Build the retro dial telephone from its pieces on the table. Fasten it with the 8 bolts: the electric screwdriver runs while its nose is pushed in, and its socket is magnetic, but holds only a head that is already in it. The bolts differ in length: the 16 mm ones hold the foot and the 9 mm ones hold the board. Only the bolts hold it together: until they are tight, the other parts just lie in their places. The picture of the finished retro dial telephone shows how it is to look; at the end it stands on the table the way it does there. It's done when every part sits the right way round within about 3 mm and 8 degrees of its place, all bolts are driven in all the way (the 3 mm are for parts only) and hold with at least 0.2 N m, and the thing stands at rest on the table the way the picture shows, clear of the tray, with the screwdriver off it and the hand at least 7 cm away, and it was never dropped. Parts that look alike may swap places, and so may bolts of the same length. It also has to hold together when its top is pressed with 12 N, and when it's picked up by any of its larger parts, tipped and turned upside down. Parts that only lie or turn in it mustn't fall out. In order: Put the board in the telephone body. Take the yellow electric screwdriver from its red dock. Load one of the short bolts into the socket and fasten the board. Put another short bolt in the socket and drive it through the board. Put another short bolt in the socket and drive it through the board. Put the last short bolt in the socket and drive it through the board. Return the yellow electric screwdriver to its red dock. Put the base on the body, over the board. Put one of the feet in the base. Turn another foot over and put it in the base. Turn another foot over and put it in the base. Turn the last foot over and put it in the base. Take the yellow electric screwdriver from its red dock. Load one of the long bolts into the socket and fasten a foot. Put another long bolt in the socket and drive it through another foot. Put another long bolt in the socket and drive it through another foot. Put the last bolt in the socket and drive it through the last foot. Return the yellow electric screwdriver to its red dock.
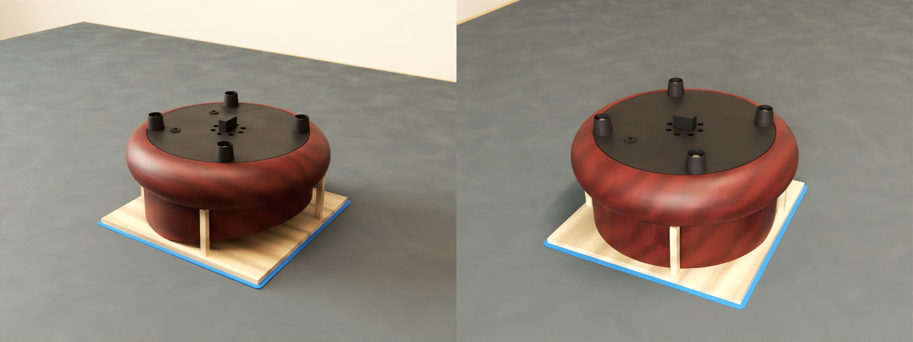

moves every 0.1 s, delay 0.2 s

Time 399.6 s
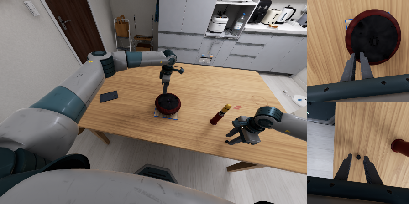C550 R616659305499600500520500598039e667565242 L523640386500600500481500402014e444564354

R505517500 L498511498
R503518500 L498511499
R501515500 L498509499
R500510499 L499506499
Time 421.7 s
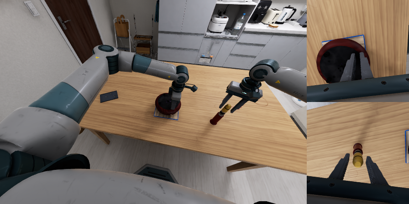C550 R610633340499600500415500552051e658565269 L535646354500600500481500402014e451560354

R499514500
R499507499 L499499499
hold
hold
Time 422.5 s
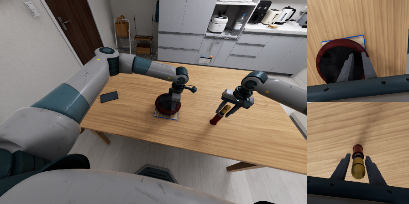C550 R611641340499600500415499552045e658568269 L535646354500600500480500402024e452561354

R500499499500500500490
R500499499500500500490
R500499499500500500490
hold
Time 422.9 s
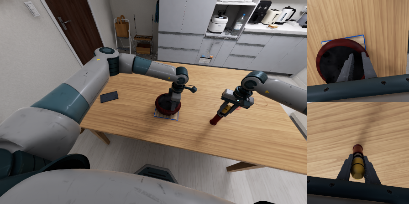C550 R610641340499600500414499552029e658568269 L535646354500600500480500402024e452560354

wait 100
R500496499 L499496499
R500493499 L499492499
R500484499 L495485501501497500500
R500474500500500499500 L489480503501493500503
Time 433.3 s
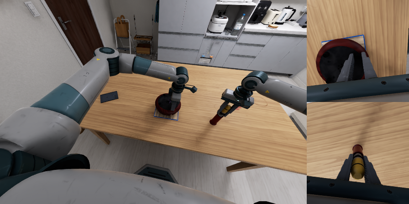C550 R610641340499600500414499552029e658568269 L535646354500600500480500402024e452560354

R499461500 L476481508500483500500
R498452499 L462486513500472500493
R498444499 L450492517500462500500
R497440499 L441496519500456500497
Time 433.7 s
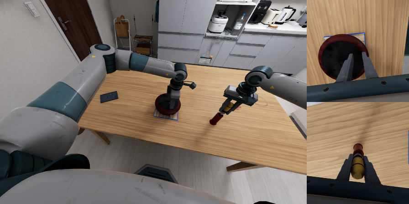C550 R611631340499600501415499552029e658564269 L529640356500600500495500400020e445557354

R491442500 L437497520500453500500
R482449501 L435498520500452500500
R468461502 L435498521500452500500e443498490
R454473503 L434499522500451500495
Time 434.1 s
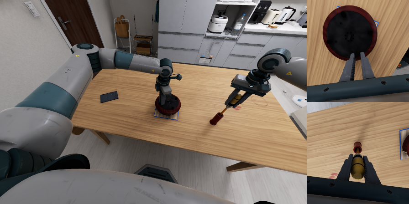C550 R609614340499600501414499552029e658557271 L511639363500600500543500410017e427556353

R443481504 L434499522500451500500
R437487505 L435500522500451500500
R434488505 L436499522500452500500
R433488504e467493546 L438500522500452500500
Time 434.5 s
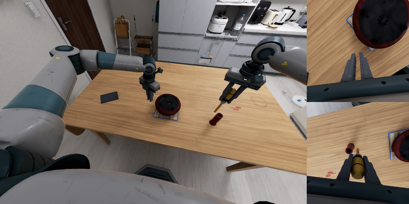C550 R593608341500600500414500552029e652556282 L491641370501600500583500444012e409557348

R433488504 L439502521500453501500
R434487504 L440505520500453501503
R435487505 L440509520500454501500
R434487505e457481542 L439513520500453500495e466505481
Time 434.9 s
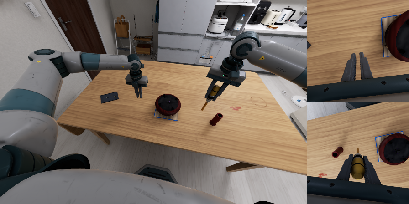C550 R573605343500600500414500552029e642554296 L472642377500600500600500493015e395558342

R434488505e455476539 L439515520500452500500
R435489504 L438517520500452500500
R435488504 L438517521500452500500
R436488504 L438517521500452501500
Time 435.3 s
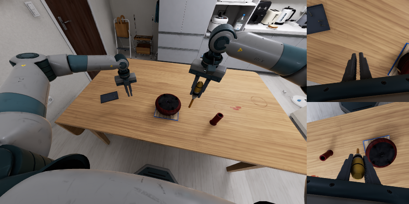C550 R552600345500600500414500552029e628546309 L453645383501600499590500544009e384558335

R436488504 L439517520501451501500e481506485
R436488504 L440518519501451501500
R436488504 L440518519501451501500
R436488503 L440517520500452501500
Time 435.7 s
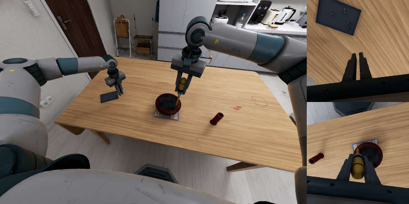C550 R532597346500600500415500552029e611542319 L433651390501600499555500584009e377561329

R436488504 L441516520500453500500
R435488504 L443516520501454500500
R437489504 L451513516501461501500
R438489504 L463510512501470501500
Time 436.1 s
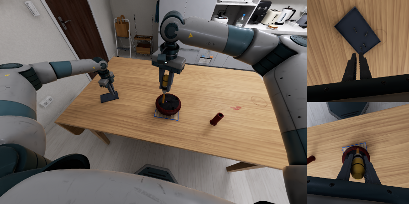C550 R511594348500600499414500552029e593539326 L415657397501600499505501600009e373564326

R448490503 L478504507501481501500
R461492502 L489501503
R476494500
hold
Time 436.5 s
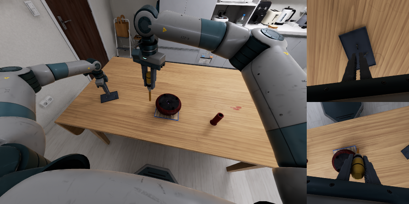C550 R494591349500600499414500552029e576536329 L405660400501600500478500598009e373565325

hold
L501499499500500500500
hold
hold
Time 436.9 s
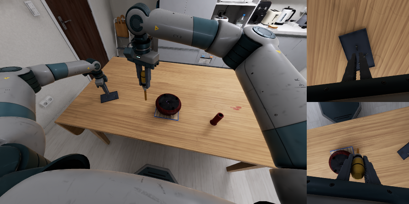C550 R491590349500600500414500552029e573536330 L405660400501600500477500597009e373565325

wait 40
L499502498
L498507497
L496515497
L495521497
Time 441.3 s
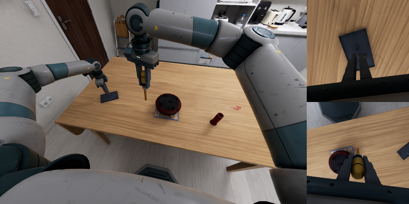C550 R491590349500600500414500552029e573536329 L405660400501600500477500597009e373566325

L496522497
L498519497
L499512498
L500507498
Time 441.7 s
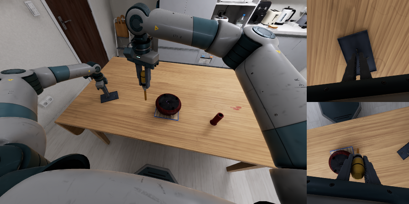C550 R491590349500600500414500552029e573536329 L403667400501600500477501597009e374569325

hold
hold
hold
L501499499500500500503
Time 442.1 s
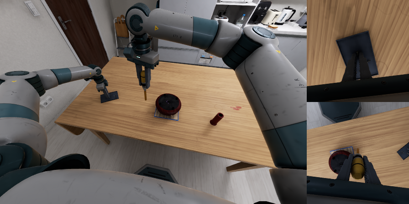C550 R491590349500600500414500552029e573536329 L403670399501600500477500597009e374570325

L501499499500500500503
L501498499500500500495
hold
L500498499
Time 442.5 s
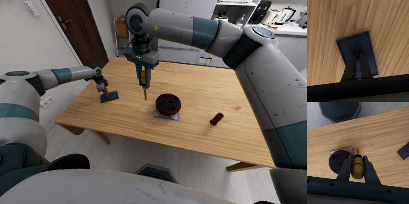C550 R491590349500600500414500552029e573536329 L403670399501600500477500597004e374570325

L499498499
L498498498
L498498498
L498498498500500500495
hold
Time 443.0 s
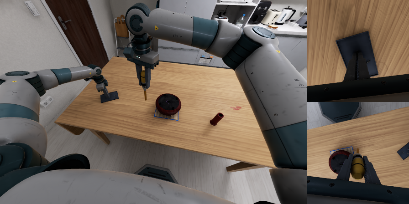C550 R491590349500600500414500552029e573536329 L402670399501600500477500597004e374570325

hold
hold
hold
hold
hold
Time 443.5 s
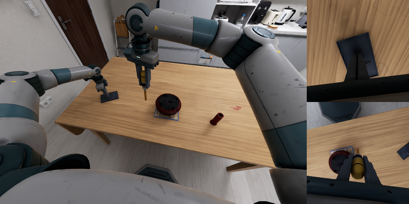C550 R491590349500600500414500552029e573536329 L402670399501600500477501597002e374570324

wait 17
L500496499
L501492499e502495503
Re498498500 L503486497500503499500
L508480495500507497500
L516479490500517493500
L526480485500528489500
